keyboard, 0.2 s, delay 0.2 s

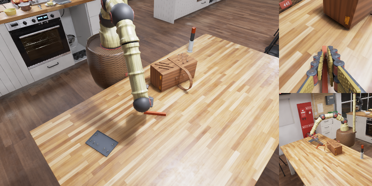R 28 786 806, 11 64 76, 99 0 -14, 10. Base. Camera 1587, -2 67 74, 100 2 0

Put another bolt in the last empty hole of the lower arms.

> f2 s2 i8 l1
